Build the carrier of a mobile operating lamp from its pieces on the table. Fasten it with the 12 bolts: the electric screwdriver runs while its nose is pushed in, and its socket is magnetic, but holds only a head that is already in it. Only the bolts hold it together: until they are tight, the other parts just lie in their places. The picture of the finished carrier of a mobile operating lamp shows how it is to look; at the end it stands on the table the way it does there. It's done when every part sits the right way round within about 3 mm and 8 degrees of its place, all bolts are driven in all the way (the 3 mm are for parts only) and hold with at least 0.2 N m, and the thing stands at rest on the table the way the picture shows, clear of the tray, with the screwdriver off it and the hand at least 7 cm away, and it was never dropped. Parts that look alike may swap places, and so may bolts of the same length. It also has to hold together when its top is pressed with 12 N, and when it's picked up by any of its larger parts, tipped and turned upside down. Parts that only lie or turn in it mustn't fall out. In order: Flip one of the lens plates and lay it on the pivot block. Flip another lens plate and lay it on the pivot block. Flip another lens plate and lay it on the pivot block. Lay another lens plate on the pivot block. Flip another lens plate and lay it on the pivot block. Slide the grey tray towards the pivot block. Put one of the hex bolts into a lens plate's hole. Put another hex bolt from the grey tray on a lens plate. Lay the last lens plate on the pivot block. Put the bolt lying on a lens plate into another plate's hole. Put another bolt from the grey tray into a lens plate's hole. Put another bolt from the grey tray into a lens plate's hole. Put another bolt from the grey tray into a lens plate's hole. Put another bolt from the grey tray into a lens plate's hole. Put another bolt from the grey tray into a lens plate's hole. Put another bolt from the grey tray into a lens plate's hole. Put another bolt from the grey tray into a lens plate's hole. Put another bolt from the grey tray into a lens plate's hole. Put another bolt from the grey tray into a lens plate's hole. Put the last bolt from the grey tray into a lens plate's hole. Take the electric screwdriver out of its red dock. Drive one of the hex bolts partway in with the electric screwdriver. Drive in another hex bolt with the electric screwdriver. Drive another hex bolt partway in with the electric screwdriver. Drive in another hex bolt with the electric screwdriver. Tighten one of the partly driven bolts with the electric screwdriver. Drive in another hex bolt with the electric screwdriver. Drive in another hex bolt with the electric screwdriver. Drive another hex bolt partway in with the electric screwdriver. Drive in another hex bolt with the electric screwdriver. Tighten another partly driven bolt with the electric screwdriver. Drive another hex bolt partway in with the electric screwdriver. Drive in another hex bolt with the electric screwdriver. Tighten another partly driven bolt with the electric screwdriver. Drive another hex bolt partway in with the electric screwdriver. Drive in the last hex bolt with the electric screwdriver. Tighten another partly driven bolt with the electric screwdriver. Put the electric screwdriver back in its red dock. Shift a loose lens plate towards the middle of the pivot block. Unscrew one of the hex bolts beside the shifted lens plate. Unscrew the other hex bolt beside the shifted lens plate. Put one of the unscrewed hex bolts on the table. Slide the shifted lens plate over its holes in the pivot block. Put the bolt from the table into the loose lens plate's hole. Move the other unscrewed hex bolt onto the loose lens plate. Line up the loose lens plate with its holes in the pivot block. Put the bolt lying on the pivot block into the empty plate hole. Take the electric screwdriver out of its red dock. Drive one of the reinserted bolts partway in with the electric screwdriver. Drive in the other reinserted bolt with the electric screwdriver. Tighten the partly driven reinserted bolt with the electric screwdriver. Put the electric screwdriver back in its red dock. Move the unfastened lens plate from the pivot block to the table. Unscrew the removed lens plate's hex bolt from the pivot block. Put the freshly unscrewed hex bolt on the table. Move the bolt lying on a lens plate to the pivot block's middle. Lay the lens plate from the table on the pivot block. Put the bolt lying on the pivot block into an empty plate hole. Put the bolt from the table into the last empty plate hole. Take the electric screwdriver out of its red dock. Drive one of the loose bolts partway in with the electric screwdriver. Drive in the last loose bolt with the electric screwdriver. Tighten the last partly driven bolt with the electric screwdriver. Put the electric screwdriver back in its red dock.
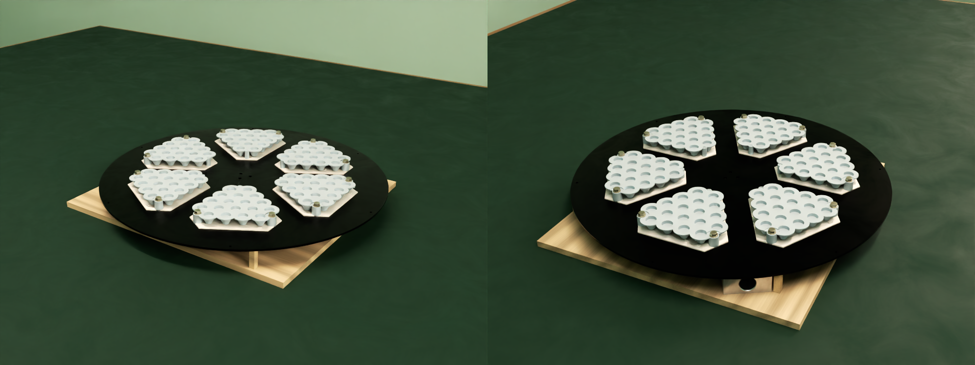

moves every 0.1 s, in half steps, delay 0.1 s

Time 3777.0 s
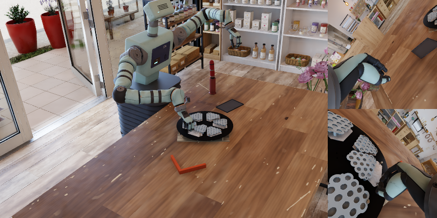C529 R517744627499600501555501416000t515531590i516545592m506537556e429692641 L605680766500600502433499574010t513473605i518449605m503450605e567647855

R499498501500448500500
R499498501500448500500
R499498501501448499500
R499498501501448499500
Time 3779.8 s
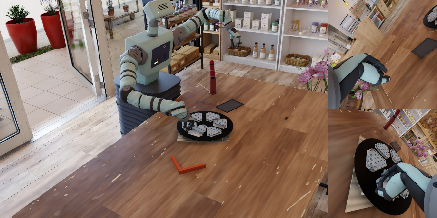C529 R515744626499600499568502574000t515531590i516544592m506537556e440692640 L605680766500600502433499574010t513473605i518449605m503450605e567647855

hold
R500498503
hold
hold
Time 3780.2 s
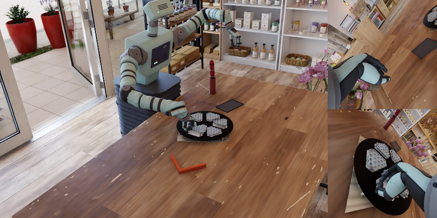C529 R515744626499600499568502573000t515531590i516544592m506537556e440692640 L605680766500600502433499574010t513473605i518449605m503450605e567647855

hold
hold
hold
hold
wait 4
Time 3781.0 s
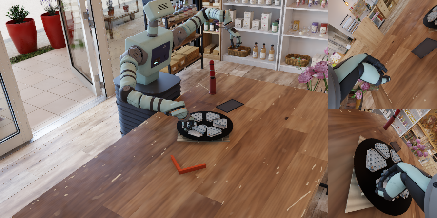C529 R515744626499600499568502573000t515531590i516544592m506537556e440692640 L605680766500600502433499574010t513473605i518449605m503450605e567647855

Rt500501500i501497498
R500498500i500499500
Rt500499500i500501500
Rt500498500i500502500
R497498500t500497500i500503500
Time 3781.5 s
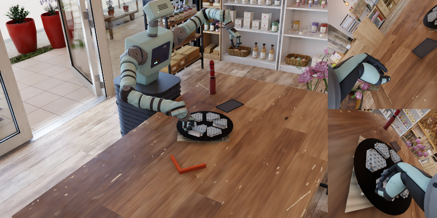C529 R515744626499600499568501573000t516531590i516545593m506537556e440692640 L605680766500600502433499574010t513473605i518449605m503450605e567647855

R497498500t500497500i500503500
Rt499493501i498509499m500500502
Rt499495500i499507499m500500504
Rt499498500m500500505
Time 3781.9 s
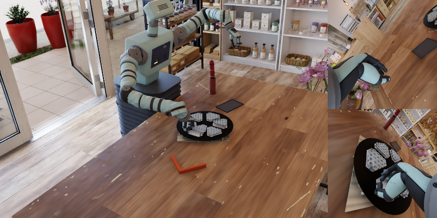C529 R515744626499600499568501574005t515526591i515551592m506536557e440692640 L605680766500600502433499574010t513473605i518449605m503450605e567647855

Rm500500504
Rm500500503
hold
hold
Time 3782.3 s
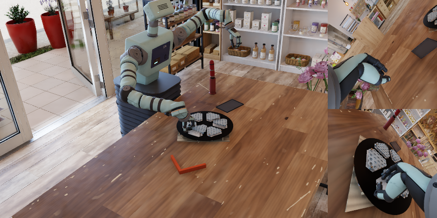C529 R515744626499600499568501574007t514525590i515554592m506536562e440692640 L605680766500600502433499574010t513473605i518449605m503450605e567647855

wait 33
R499496501500510500500
R500496500500526500500
R499496501500546500500
R499498501499564499500
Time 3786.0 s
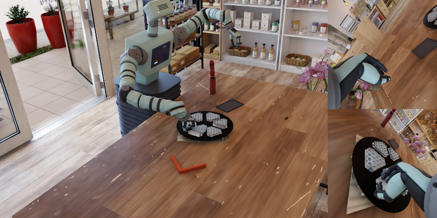C529 R516744626498600499578502563007t514525590i515554592m506536562e435691640 L605680766500600502433499574010t513473605i518449605m503450605e567647855

R497496500499572499500
R497496500500572500500
R497496500500572500500
R497498503499574499500
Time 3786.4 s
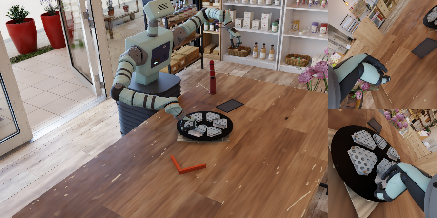C529 R516744626497600500599503514007t514525590i515554592m506536562e426686640 L605680766500600502433499574010t513473605i518449605m503450605e567647855

R497498503500574497500
R499496501501572499500
R497496500500574500500
R497496500499574499500
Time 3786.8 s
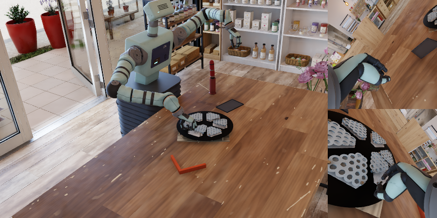C529 R516744627498600501591502459007t514525590i515554592m506536562e424684640 L605680766500600502433499574010t513473605i518449605m503450605e567647855

R497496500499574499500
R499496499500574500500
R499496499499574501500
R497496500499576501500
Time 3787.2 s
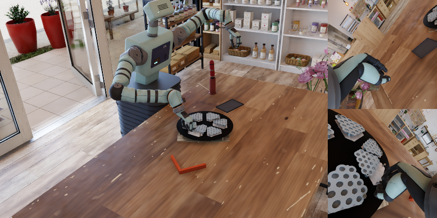C529 R517744627500600502555502416007t514525590i515554592m506536562e430690640 L605680766500600502433499574010t513473605i518449605m503450605e567647855

R499496501499576501500
R497496503500574503500
R497498503500562503500
R499498501500546503500
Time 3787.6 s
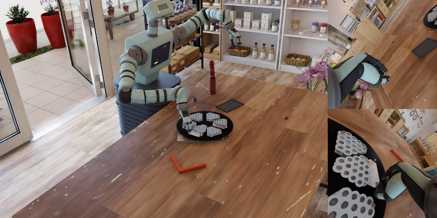C529 R517744626501600502502502400007t514525590i515554592m506536562e441694641 L605680766500600502433499574010t513473605i518449605m503450605e567647855

R499498501500528503500
hold
hold
R499496501500500500500
